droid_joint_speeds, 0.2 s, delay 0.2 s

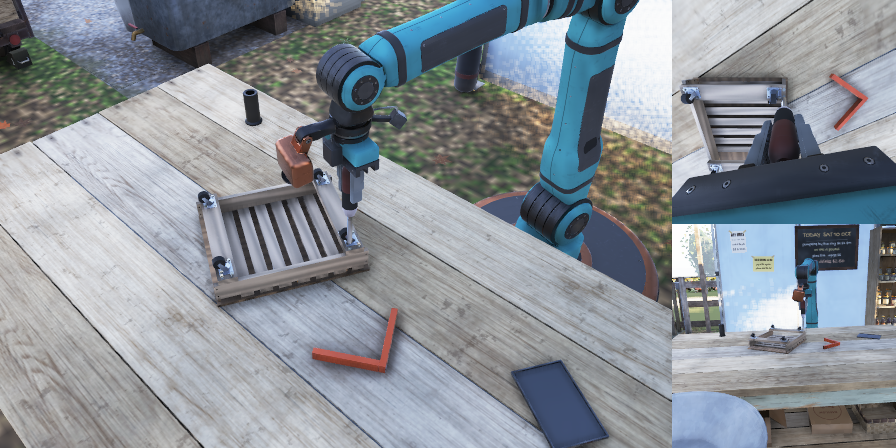R joints 15 2 95 0 82 0, 661 -167 217, -1 0 -100, 27 96 0, 30. Base. Camera 1260 389 889, -52 -52 -68, -69 72 -1

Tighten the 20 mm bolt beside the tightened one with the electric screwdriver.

[0.00, -0.03, 0.08, 0.00, -0.05, 0.00, 1.00, 0.000, 0.000, 0.00]
